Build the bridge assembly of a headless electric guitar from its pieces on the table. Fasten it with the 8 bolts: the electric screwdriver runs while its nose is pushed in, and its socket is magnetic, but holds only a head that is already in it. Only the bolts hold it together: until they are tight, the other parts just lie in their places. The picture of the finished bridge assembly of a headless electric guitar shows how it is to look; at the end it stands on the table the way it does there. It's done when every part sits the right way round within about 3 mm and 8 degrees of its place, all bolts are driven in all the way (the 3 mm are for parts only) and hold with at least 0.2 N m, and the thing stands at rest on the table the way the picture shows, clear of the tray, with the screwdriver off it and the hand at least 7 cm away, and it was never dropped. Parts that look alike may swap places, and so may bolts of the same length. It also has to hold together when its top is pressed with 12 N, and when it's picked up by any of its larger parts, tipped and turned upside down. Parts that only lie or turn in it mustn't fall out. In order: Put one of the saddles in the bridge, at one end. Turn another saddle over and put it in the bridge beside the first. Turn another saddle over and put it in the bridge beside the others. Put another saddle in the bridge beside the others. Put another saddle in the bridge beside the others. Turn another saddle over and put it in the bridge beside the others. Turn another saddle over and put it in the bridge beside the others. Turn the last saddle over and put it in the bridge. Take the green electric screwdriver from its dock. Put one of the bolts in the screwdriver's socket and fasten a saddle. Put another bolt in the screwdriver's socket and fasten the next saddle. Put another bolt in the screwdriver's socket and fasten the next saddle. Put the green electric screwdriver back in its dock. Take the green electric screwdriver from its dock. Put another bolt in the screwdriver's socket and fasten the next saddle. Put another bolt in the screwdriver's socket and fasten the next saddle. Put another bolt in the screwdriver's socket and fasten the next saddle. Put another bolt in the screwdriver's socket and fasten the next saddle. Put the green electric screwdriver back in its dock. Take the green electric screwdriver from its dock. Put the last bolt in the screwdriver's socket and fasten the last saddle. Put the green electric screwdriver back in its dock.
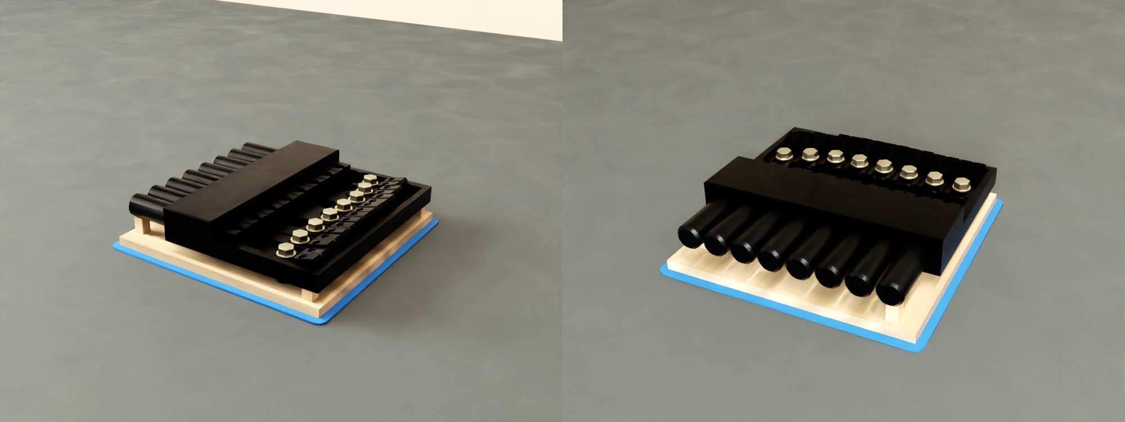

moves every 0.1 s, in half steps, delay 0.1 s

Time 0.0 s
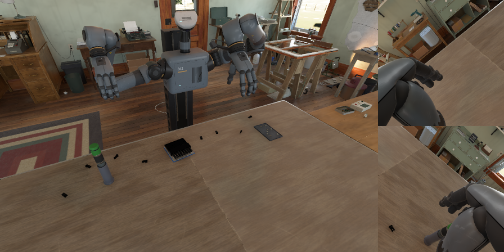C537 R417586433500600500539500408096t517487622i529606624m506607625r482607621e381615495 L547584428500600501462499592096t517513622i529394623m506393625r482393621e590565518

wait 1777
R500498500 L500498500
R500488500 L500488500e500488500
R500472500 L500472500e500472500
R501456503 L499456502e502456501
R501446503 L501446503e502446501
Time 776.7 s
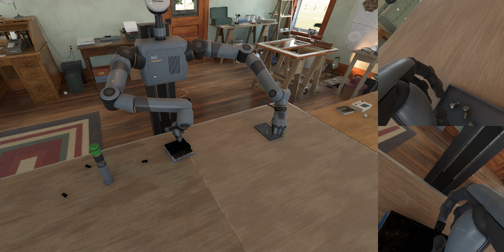C537 R480667447500600500469500595011t518527608i526565609m506544575r487540567e408603442 L619674460500600500514500599005t517469608i525439609m506456575r487460567e585585549

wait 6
Ri500499501
hold
hold
hold
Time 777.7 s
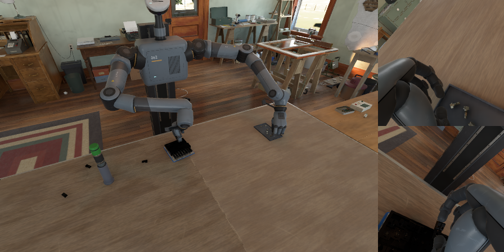C537 R480667447500600500469500595011t518527608i526565610m506544575r487540567e408603442 L619674460500600500514500599005t517469608i525439609m506456575r487460567e585585549

Ri500500499
hold
hold
hold
hold
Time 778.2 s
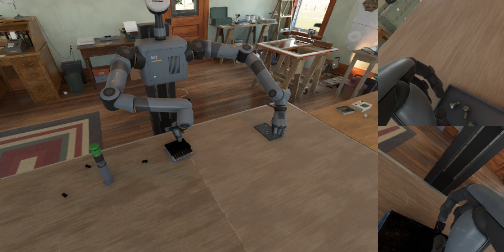C537 R480667447500600500469500595011t518527608i526565609m506544575r487540567e408603442 L619674460500600500514500599005t517469608i525439609m506456575r487460567e585585549

hold
hold
hold
hold
Ri500501500
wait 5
Ri500499500
hold
hold
hold
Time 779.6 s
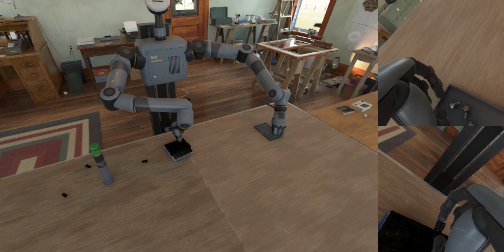C537 R480667447500600500469500595011t518527608i526565609m506544575r487540567e408603442 L619674460500600500514500599005t517469608i525439609m506456575r487460567e585585549

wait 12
Ri500501500
hold
hold
hold
hold
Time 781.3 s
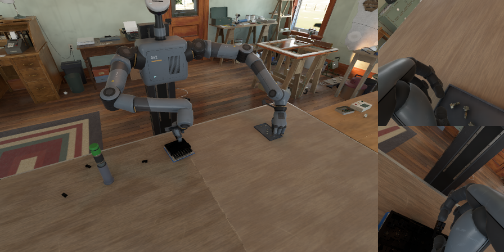C537 R480667447500600500469500595011t518527608i526566609m506544575r487540567e408603442 L619674460500600500514500599005t517469608i525439609m506456575r487460567e585585549

Ri500499500
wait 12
Ri500500499
hold
hold
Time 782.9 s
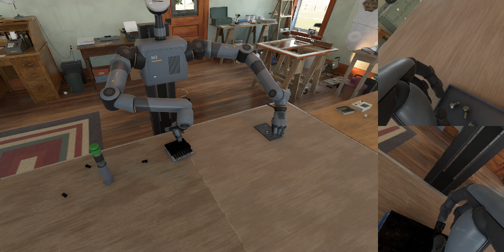C537 R480667447500600500469500595011t518527608i526565609m506544575r487540567e408603442 L619674460500600500514500599005t517469608i525439609m506456575r487460567e585585549

hold
hold
Ri500500501
hold
hold
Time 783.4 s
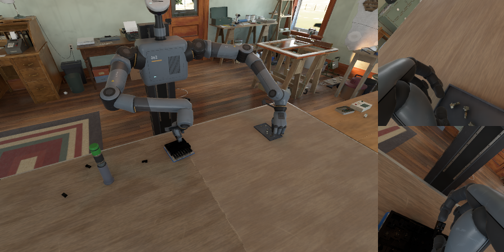C537 R480667447500600500469500595011t518527608i526565609m506544575r487540567e408603442 L619674460500600500514500599005t517469608i525439609m506456575r487460567e585585549

hold
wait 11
Ri500500499
hold
hold
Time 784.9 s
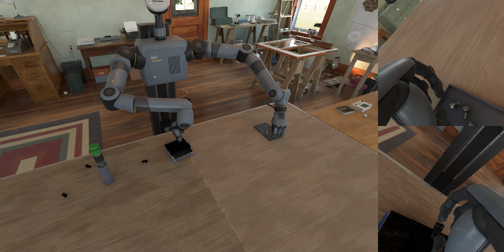C537 R480667447500600500469500595011t518527608i526565609m506544575r487540567e408603442 L619674460500600500514500599005t517469608i525439609m506456575r487460567e585585549

hold
Ri500500501
hold
hold
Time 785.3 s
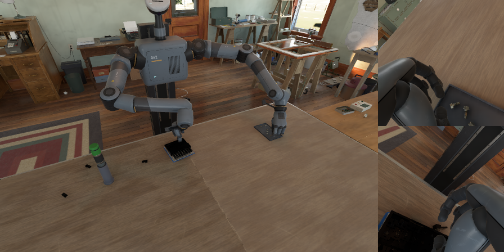C537 R480667447500600500469500595011t518527608i526565609m506544575r487540567e408603442 L619674460500600500514500599005t517469608i525439609m506456575r487460567e585585549

hold
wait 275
R500496500
R500492500
R500486500
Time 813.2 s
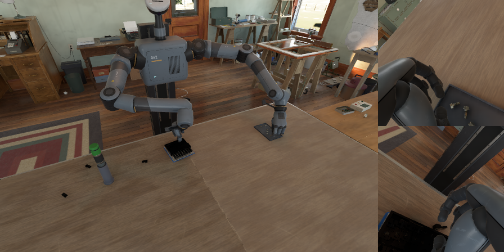C537 R480667447500600500469500595011t518527608i526565609m506544575r487540567e408603442 L619674460500600500514500599005t517469608i525439609m506456575r487460567e585585549

R499482502
R489478510
R472474523e469484497
R449480545
